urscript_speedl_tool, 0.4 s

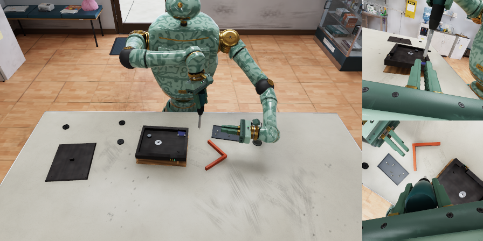R 90 713 886, 19 97 -18, -68 0 -74, 37. L 197 839 854, -98 0 19, 19 -1 98, 9. Base. Camera 991, 0 68 74, 100 0 0

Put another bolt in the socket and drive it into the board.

speedl(in_tool([-0.193, 0.059, -0.016, -0.02, -0.01, 0.08]), a=5) # right
rq_move(255) # right
speedl(in_tool([0.000, 0.000, 0.000, 0.00, 0.00, 0.00]), a=5) # left
rq_move(233) # left
set_base([0.000, 0.000, 0.000])
